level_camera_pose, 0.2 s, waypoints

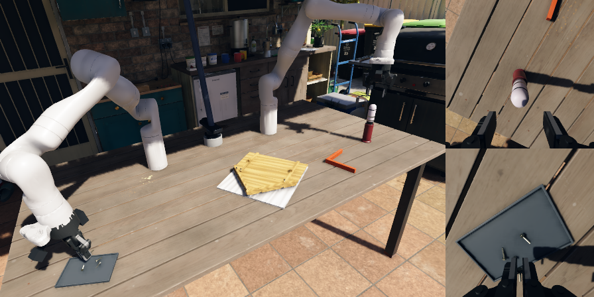R -440 580 533, 8 99 11, -88 2 48, 6. L 691 385 1219, 0 100 1, -85 0 53, 56. Camera 641, -3 46 89, 100 7 0
R390645383508599511412502548006 L673596555500600501415500553056

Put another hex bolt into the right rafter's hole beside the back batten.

R398645387512598517406505534003
